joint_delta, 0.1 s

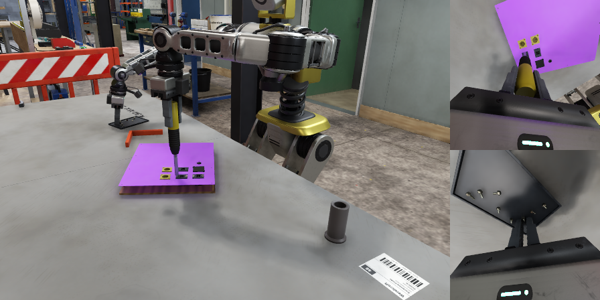R joints 71 72 -93 72 -93 60 -158, 453 -531 16, 15 -6 -99, 35 94 0, 9. L joints 96 30 -90 90 -85 93 0, 476 115 201, 0 0 -100, -87 -50 0, 30. Torso joints 372. Base. Camera 836 921 485, -50 -77 -39, -84 55 0

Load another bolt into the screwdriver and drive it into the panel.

R499497500495501500497501 L496500498500498496499490 B500500500
